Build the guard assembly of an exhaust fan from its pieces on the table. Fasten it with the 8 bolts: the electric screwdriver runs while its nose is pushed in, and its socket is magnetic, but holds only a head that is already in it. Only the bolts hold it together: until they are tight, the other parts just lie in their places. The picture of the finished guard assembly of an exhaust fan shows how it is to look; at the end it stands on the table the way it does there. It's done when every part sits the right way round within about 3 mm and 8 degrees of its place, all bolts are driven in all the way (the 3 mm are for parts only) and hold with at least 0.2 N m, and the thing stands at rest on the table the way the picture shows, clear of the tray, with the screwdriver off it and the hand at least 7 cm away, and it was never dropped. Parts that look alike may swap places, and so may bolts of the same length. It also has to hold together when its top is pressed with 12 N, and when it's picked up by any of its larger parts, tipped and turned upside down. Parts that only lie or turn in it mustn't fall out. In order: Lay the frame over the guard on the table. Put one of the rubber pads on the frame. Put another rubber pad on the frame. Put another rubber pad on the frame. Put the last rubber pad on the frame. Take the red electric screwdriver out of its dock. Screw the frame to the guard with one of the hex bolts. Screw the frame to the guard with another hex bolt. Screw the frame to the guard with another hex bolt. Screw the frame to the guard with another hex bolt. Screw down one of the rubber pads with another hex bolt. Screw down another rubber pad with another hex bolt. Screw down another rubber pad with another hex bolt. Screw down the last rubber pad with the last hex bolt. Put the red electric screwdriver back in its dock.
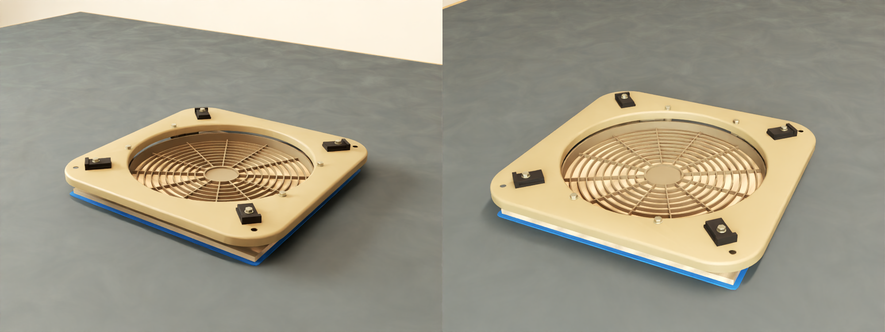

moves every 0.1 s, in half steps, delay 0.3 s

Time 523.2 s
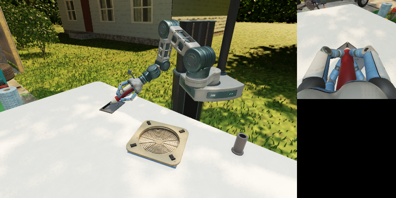C527 R454614469420550468508562578027t500479656i524500656m500526656r477500657e526519488

R501502498555468520500t501520489m504462474
R503502499582452530500t501520489m504462474
R501502498591448533500t501520489m504462474
R500500500591448533500t501520489m504462474
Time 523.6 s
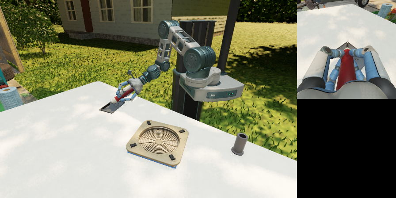C527 R453614469419550468500554584027t500479656i524500656m500526656r477500657e527520486

R502500501591446533500t501520489m504462474
R501500503593446534500t501520489m504462474
R501500503593446534500t501520489m504462474
R499500502591448533500t501520489m504462474r537500476
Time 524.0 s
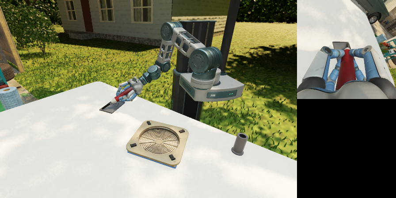C527 R454615469419550470460490591027t500479656i524500656m500525656r477500657e531522481

R499502502591448533500t501520489m504462474
R499500502591448533500t501520489m504463475
R499500502592448531500t501521489m504463475
R499500502554470517500t501521489m504463475
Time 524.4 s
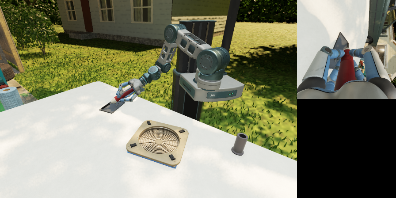C527 R453615470418549471443430543027t500479656i524500656m500525656r477500657e536525478

R498500499483510493500t501521489m504463475
R499498497428542473500t501521489m505463475
R500496496410554466500t501521489m505463475
R497496496417548469500t501521489m505463475
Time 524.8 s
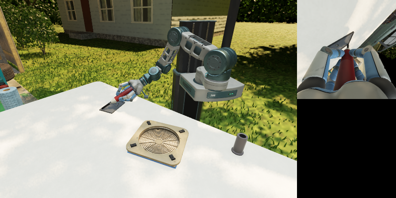C527 R453615470417548472452413491027t500479656i524500656m500525656r477500657e538527476

R496496498435538477500t501521489m505463475
R498498499449530482500t501521489m505463475
R499498497453528482500t501521489m504463475
R499496497453526482500t501521489m504463475
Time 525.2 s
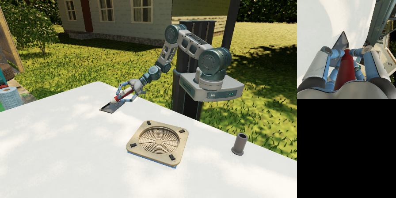C527 R453615470418550472444438555027t500479656i524500656m500525656r477500657e534523478

R498496499455526483500t501521489m504463475
R498496499454526485500t501521489m504463475
R498496499454528485500t501521489m504463475
R497496501455528483500t501521489m504463475
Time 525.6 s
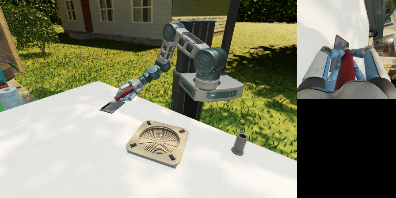C527 R453614469419551471451469581027t500479656i524500656m500525656r477500657e531521480

R496498498455526483500t501521489m504463475
R498498499455526483500t501521489m504463475
R498496499457526484500t501521489m504463475
R498496499457526484500t501521489m504463475
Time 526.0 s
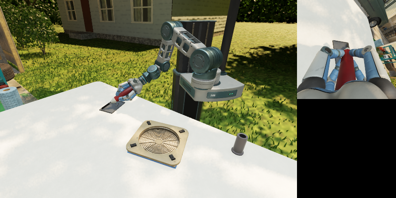C527 R453614469419551470465499594027t500479656i524500656m500525656r477500657e529520482

R497496501454528485500t501521489m504463475
R497498501454528485500t501521489m504463475
R497496501455526483500t501521489m504463475
R498496499466520487500t501521489m505463475
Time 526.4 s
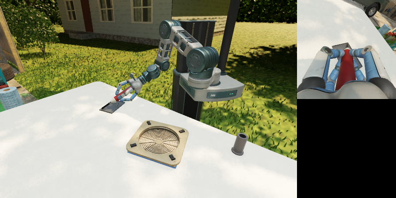C527 R453613469420551469485533593027t500479656i524500656m500525656r477500657e527519485

R498498499483512493500t501521489m505463475
Rt501521489m505463476
Rt501521489m505463476
Rt501521489m505463476
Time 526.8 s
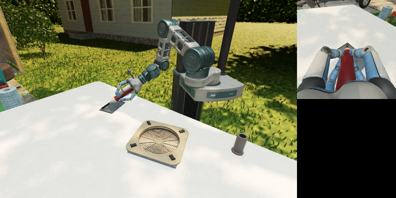C527 R452613469420550468507561579027t500479656i524500656m500525656r477500657e525518488

Rt501521489m505463475e484498526
Rt501521489m505463475e484498526
Rt501521489m505463475e486498522
Rt501521489m505463475
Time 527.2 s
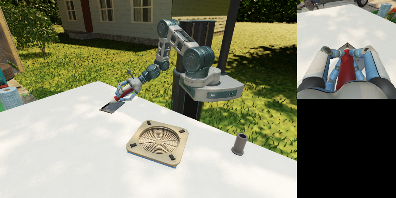C527 R452613469420550469508562578027t500479656i524500656m500525656r477500657e525518488

Rt501521489m505463476
Rt501521489m505463476r537499476
Rt501521489m505463476r537499476
Rt501521489m505463475r537499476
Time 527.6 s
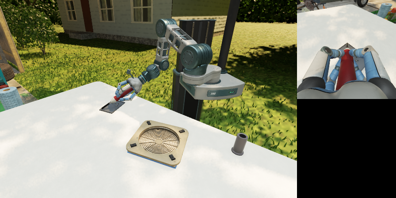C527 R452613469420550468508562578027t500479656i524500656m500525656r477500657e523517491

Rt501521489m505463475r537499476
R502496501t501521489m505463476r537499476
R508488502502500496500t501521489m505463476r537499476
R512476502505500491500t501521489m505463476r537499476
R499456493512500473500t501521489m505463476r537499476
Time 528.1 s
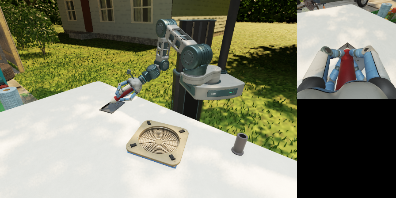C527 R453613469419550468508562578027t500479656i524500656m500525656r477500657e523518491

R480440483521500457500t501521489i461499472m505463476r537499476
R458432473527500444500t501521489i460499472m505463476r537499476
R445430471531502437500t501521489i460499471m505463476r537499476
R432432475530504435500t501521489i459499470m505463476r537499476
